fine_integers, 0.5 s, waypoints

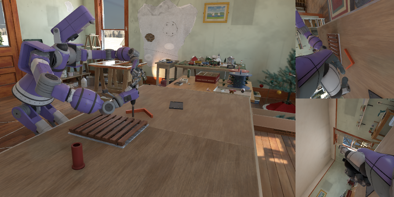R 633 -146 977, 1 94 34, 99 -5 13, 0, tips 67 95 79, 21 34 77, 6 29 63, -11 28 59. L 603 194 946, 77 -24 -59, 49 82 30, 3, tips 17 -34 107, 18 -60 108, 6 -44 74, -10 -40 66. Base. Camera 903 -1244 1237, -17 94 -29, 98 18 2
63260,-14592,97671,-9000,-10295,-14764,0,6656,9488,7944,2092,3441,7673,553,2898,6310,-1091,2750,5869,60259,19365,94602,7397,20724,488,253,1747,-3422,10668,1816,-5977,10807,622,-4374,7392,-986,-4018,6604,0,0,0

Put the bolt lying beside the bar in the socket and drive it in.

63263,-14611,96841,-9005,-10350,-14756,0,6370,9600,7930,2105,3429,7322,549,3102,6095,-1096,2860,5705,60247,19371,94612,7396,20723,491,234,1813,-3506,10657,1814,-5951,10793,612,-4396,7409,-980,-4001,6527,7,16,0
